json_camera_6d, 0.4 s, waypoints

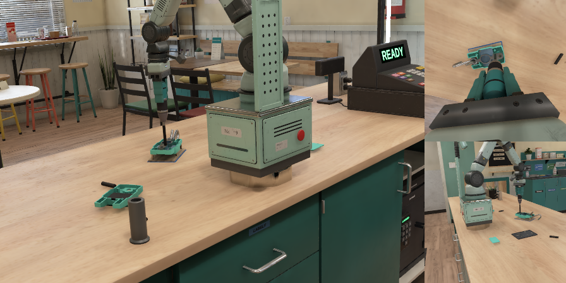R -173 -149 1893, 6 96 26, -24 27 -93, 36. Camera 552, -5 -97 -26
{"arm": {"position": [-0.173, -0.149, 1.893], "rotation": [0.970, 0.008, -0.243, -0.236, 0.265, -0.935], "gripper": 0.036}}

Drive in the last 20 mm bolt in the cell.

{"arm": {"position": [-0.173, -0.145, 1.895], "rotation": [0.970, 0.014, -0.242, -0.237, 0.266, -0.935], "gripper": 0.000}}
